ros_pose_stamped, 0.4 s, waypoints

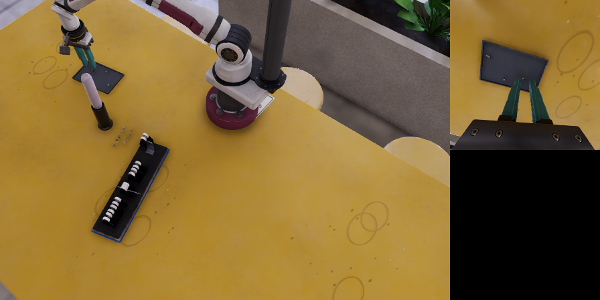R 174 -478 799, -4 -1 -100, 37 -93 -1, 18. Camera 673 495 1875, -41 -32 -85, -62 79 0
pose: {position: {x: 0.1739, y: -0.4777, z: 0.7990}, orientation: {x: 0.982, y: 0.187, z: -0.023, w: 0.001}}
gripper: {position: 0.0184}

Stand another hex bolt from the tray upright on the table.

pose: {position: {x: 0.1742, y: -0.4817, z: 0.8088}, orientation: {x: 0.919, y: 0.393, z: -0.020, w: 0.005}}
gripper: {position: 0.0114}
